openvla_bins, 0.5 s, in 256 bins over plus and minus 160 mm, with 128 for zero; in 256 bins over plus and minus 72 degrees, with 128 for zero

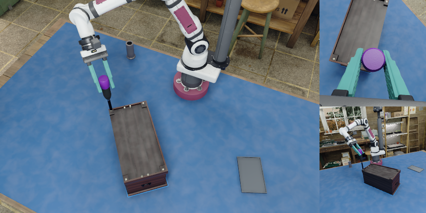R -187 -68 963, 27 91 32, -90 35 -24, 35. Camera 1068, 0 -57 -82

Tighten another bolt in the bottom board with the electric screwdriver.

166 118 132 128 128 128 78
